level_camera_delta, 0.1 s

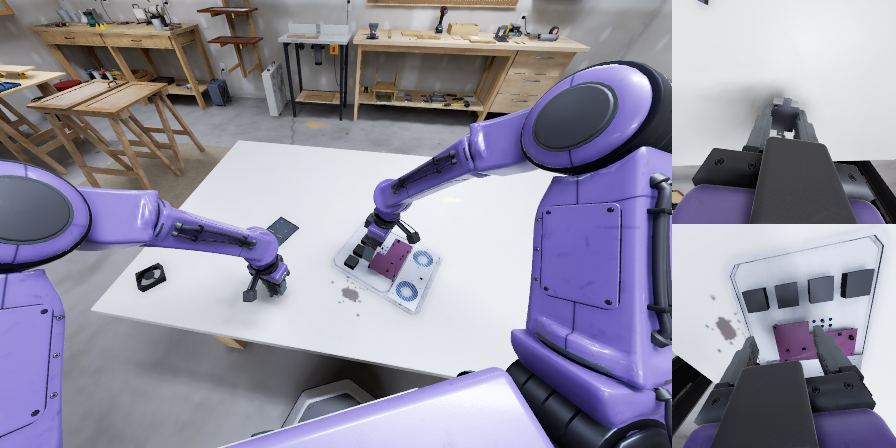R 118 565 395, -9 100 -1, 55 5 83, 79. L -176 622 294, 0 100 0, 92 0 -39, 34. Base. Camera 654, 0 75 66, 100 0 0

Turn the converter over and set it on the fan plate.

R471487496504495521493 L503465500499499495496 B500500500
